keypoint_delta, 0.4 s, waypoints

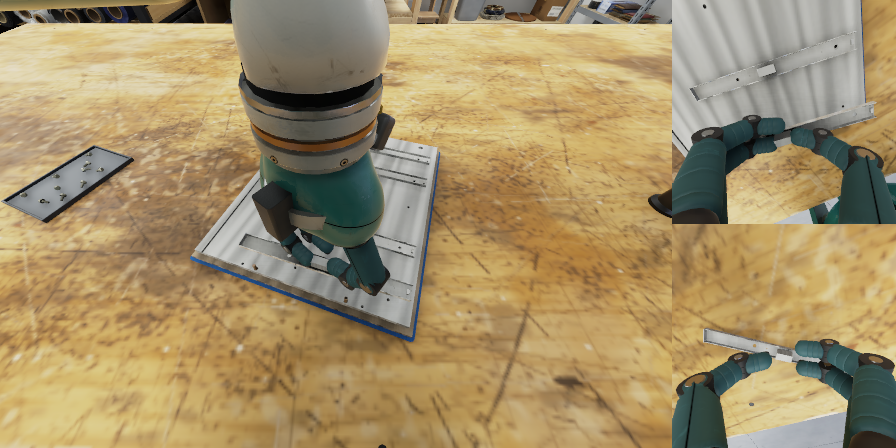R 473 245 23, 0 100 0, 96 0 -29, 23, tips 0 -21 130, 12 19 130, -12 19 131. L -12 216 102, -1 100 0, 77 1 -64, 8, tips 0 15 130, 12 -7 129, -12 -13 131. Base. Head 0 55. Camera 262, 0 82 57, 100 0 0

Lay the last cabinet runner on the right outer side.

R500500500t500501500i500500500m500500500 L502522498496499506508499496t500496498i500500500m500507497 B500500500 E500500
